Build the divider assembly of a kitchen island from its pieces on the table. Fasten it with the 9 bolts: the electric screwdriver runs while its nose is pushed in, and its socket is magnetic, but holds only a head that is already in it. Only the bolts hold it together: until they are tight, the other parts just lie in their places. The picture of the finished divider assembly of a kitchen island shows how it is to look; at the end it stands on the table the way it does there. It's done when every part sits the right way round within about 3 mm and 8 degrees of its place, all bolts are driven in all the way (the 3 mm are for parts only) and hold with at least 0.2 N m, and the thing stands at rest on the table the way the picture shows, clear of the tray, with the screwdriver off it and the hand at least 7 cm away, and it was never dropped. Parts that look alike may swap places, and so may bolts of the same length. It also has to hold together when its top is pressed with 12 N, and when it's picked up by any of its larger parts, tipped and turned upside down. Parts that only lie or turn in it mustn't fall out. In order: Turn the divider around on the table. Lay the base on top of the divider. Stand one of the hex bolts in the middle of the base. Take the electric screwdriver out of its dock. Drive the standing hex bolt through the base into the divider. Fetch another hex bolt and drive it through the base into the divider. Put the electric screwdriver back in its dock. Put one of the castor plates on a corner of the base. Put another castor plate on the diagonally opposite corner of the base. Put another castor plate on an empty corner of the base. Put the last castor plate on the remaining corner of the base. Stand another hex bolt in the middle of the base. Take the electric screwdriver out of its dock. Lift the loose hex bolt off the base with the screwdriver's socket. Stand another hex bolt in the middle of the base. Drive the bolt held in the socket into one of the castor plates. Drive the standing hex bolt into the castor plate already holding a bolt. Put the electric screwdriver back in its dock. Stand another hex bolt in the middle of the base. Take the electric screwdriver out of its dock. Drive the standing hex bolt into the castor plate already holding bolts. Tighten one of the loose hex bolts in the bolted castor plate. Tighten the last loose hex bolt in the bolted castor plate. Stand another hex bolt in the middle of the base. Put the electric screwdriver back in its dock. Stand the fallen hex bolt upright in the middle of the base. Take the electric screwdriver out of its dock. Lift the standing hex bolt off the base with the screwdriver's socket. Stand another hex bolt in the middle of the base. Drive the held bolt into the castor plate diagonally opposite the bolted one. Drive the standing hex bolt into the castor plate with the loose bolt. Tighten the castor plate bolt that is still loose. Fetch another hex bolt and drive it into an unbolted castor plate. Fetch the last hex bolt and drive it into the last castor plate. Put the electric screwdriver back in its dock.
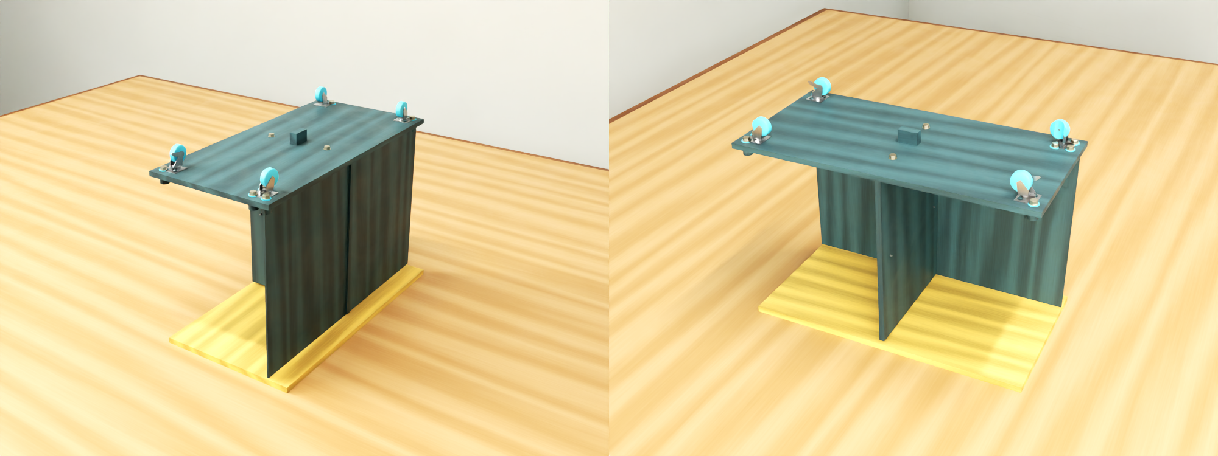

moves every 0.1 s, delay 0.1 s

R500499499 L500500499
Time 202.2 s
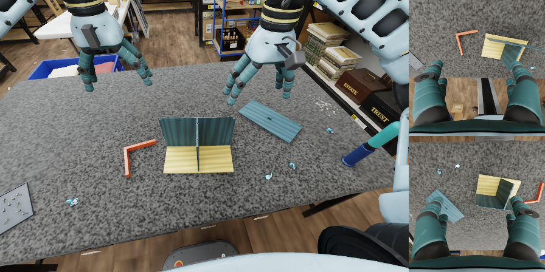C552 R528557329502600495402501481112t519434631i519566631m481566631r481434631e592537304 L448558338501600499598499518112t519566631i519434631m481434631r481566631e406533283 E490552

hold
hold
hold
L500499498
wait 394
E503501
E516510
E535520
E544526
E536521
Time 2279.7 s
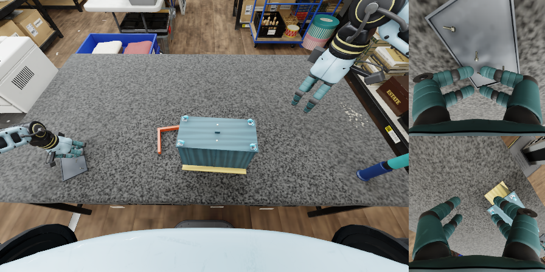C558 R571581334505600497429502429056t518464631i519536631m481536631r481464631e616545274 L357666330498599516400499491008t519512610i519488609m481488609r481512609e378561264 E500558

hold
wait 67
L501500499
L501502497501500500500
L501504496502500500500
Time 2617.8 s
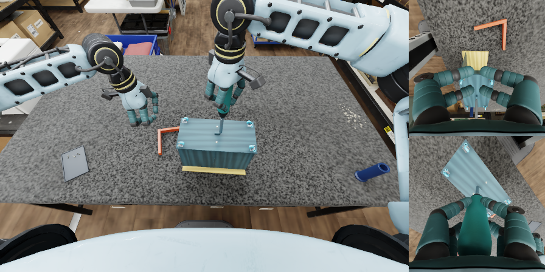C558 R511581330507600499429504430013t518485629i519514629m481506628r481493628e582535301 L457607334522598499506499600008t519512609i519488609m481488609r481512609e388549282 E500558

Ri506463471m507479487r507519489
Ri506463471m507479487r507519489
Ri506463471m507479487r507519489
Ri506463471m507479487r507519489
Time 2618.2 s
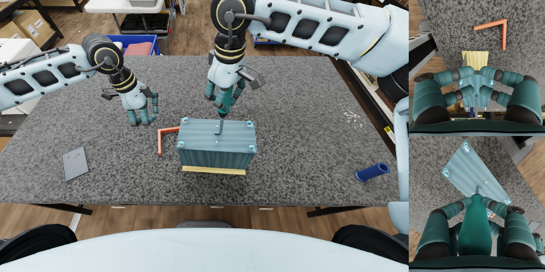C558 R511581330507600499429504430013t518485629i519514629m481506628r481493628e582535301 L457607334522598499506499600008t519512609i519488609m481488609r481512609e388549282 E500558

Ri506463471m507479487r507519489
R500499499i506463471m507479487r507519489
Ri506463471m507479487r507519489
Ri506463471m507479487r507519489
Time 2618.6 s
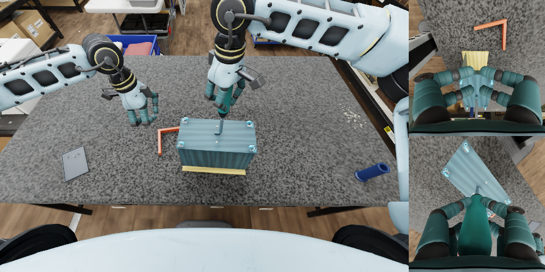C558 R511581330507600499429504430013t518485629i519514629m481506628r481493628e582535301 L457607334522598499506499600008t519512609i519488609m481488609r481512609e388549282 E500558

Ri506463471m507479487r507519489
Ri506463471m507479487r507519489
Ri506463471m507479487r507519489
Ri506463471m507479487r507519489
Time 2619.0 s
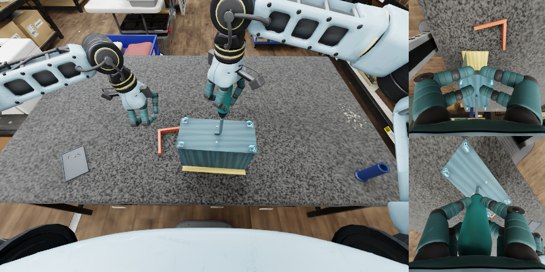C558 R511581330507600499429504430013t518485629i519514629m481506628r481493628e581535301 L457607334522598499506499600008t519512609i519488609m481488609r481512609e388549282 E500558

Ri506463471m507479487r507519489
Ri506463471m507479487r507519489
Ri506463471m507479487r507519489
Ri506463471m507479487r507519489
Ri506463471m507479487r507519489
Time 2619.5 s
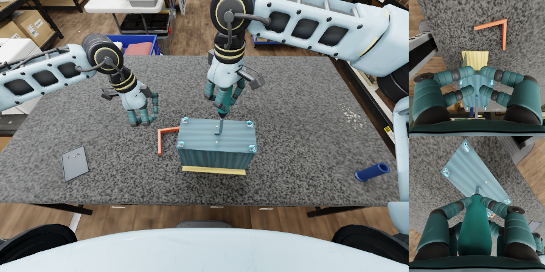C558 R511581330507600499429504430013t518485629i519514629m481506628r481493628e581535301 L457607334522598499506499600008t519512609i519488609m481488609r481512609e388549282 E500558

Ri506463471m507479487r507519489
Ri506463471m507479487r507519489
Ri505463471m507479487r507519489
Ri505463471m507479487r507519489
Ri505463471m507479487r507519489
Ri505463471m507479487r507519489
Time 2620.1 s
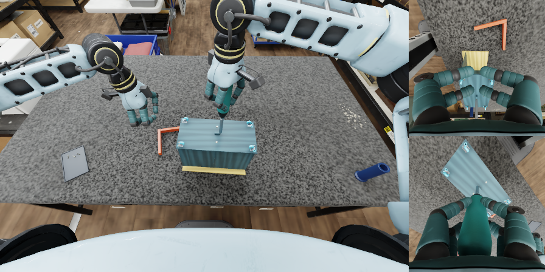C558 R511581330507600499429504430013t518485629i519514629m481506628r481493628e581535301 L457607334522598499506499600008t519512609i519488609m481488609r481512609e388549282 E500558

Ri505463471m507479487r507519489
Ri505463471m507479487r507519489
Ri505463471m507479487r507519489
Ri505463471m507479487r507519489
Ri505463471m507479487r507518489
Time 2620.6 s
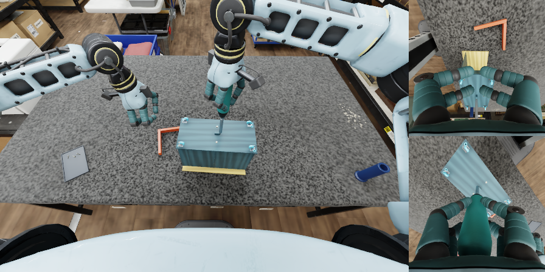C558 R511581330507600499429504430013t518485629i519514629m481506628r481493628e581535301 L457607334522598499506499600008t519512609i519488609m481488609r481512609e388549282 E500558

Ri505463471m507479487r507518489
Ri505463471m507479487r507518489
Ri505463471m507479487r507518489
Ri505463471m507479487r507518489
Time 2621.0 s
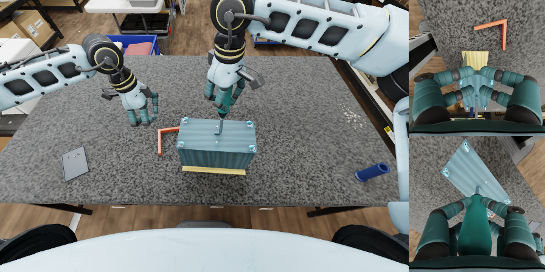C558 R511581330507600499429504430013t518485629i519514629m481506628r481493628e581535301 L457607334522598499506499600008t519512609i519488609m481488609r481512609e388549282 E500558

Ri505463471m507479487r507518489
Ri505463471m507479487r507518490
Ri505463471m507479487r507518490
Ri505463471m507479487r507518490
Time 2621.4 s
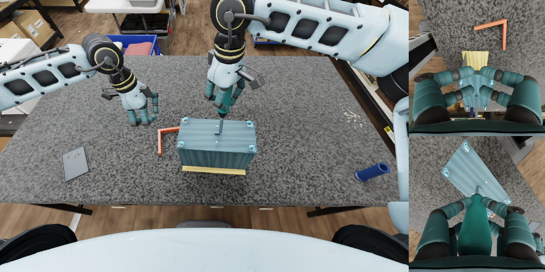C558 R511581330507600499429504430013t518485629i519514629m481506628r481493628e581535301 L457607334522598499506499600008t519512609i519488609m481488609r481512609e388549282 E500558

Ri505463471m507479487r507518489
R501500499i505463471m507479487r507518489
Ri505463471m507479487r507518490
R501501499i505463471m507479487r507518490
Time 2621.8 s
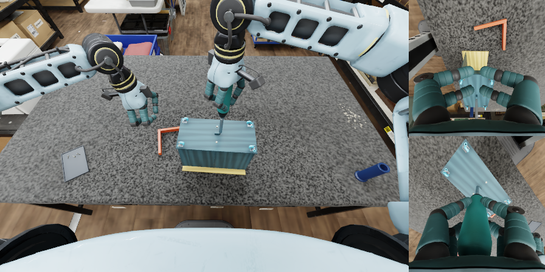C558 R511581330507600499429504430013t518485629i519514629m481506628r481493628e581535301 L457607334522598499507499600008t519512609i519488609m481488609r481512609e388549282 E500558

Ri505463471m507479487r507518490
Ri505463471m507479487r507518490
Ri505463471m507479487r507518490
Ri505463471m507479487r507518490
Ri505463471m507479487r507518490
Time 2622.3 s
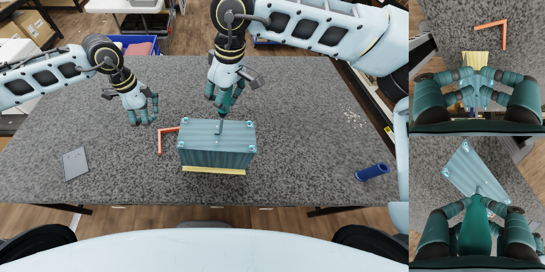C558 R511581330507600499429504430013t518485629i519513629m481506628r481493628e582535301 L457607334522598499506499600008t519512609i519488609m481488609r481512609e388549283 E500558

Ri505463471m507479487r507518490
Ri505463471m507479487r507518490
Ri505463471m507479487r507518490
Ri505463471m507479487r507518490
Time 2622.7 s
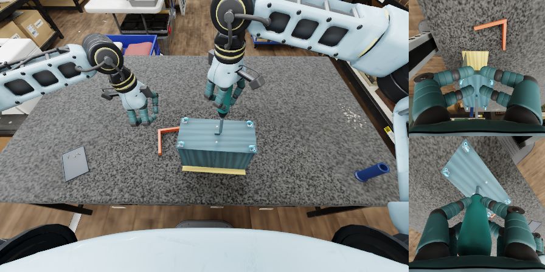C558 R511581330507600499429504430013t518485629i519513629m481506628r481493628e582535301 L457607334522598499507499600008t519512609i519488609m481488609r481512609e388549283 E500558

Ri505463471m507479487r507518490
R501499498i505463471m507479487r507518490
R501498498i505463471m507479487r507518490
R500498499i505463471m507479487r507518490
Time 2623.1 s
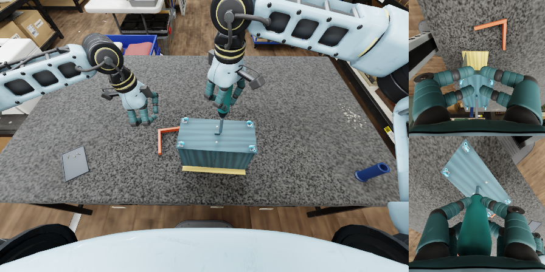C558 R511581330507600499429504430013t518485629i519513629m481506628r481493628e582535301 L457607334522598499507499600008t519512609i519488609m481488609r481512609e388549283 E500558

R500498499i505463471m507479487r507518490
Ri505463471m507479487r507518490
Ri505463471m507479487r507518490
Ri505463471m507479487r507518490
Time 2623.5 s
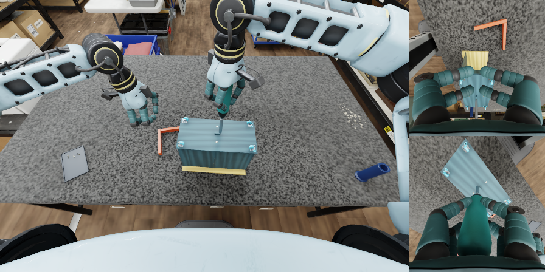C558 R511581330507600499429504430013t518485629i519513629m481506628r481493628e581535301 L457607334522598499507499600008t519512609i519488609m481488609r481512609e388549282 E500558

Ri505463471m507479487r507518490
Ri505463471m507479487r507518490
Ri505463471m507479487r507518490
Ri505463471m507479487r507518490
Ri505463471m507479487r507518490
Ri505463471m507479487r507518490
Ri505463471m507479487r507518490
Ri505463471m507479487r507518490
Ri505463471m507479487r507518490
Ri505463471m507479487r507518490
Ri505463471m507479487r507518490
Ri505463471m507479487r507518490
R501499499i505463471m507479487r507518490
Ri505463471m507479487r507518490
R501499500i505463471m507479487r507518490
Ri505463471m507479487r507518490
Ri505463471m507479487r507518490
Ri505463471m507479487r507518490
Ri505463471m507479487r507518490
